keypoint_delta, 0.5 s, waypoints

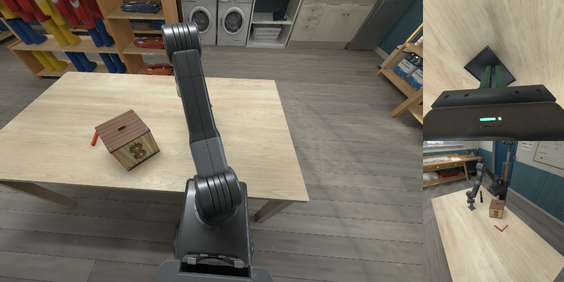R -81 719 708, 0 100 0, -49 0 -87, 9. Base. Camera 743, 0 81 59, 100 0 0

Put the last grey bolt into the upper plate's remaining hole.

R505510498502501504498501496 B500500500
